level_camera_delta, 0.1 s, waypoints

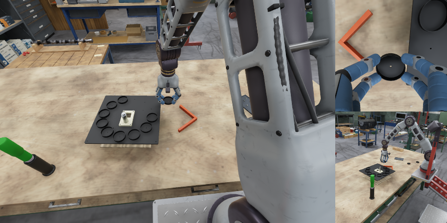R 2 484 518, 0 100 0, -100 0 -1, 33, tips 19 -25 146, 18 25 146, -18 25 146, -18 -25 146. Base. Head -5 48. Camera 614, 0 74 67, 100 0 0

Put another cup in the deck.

R432507501500469500485t500507498i500490497m500489497r500511497 B500499500 E504500
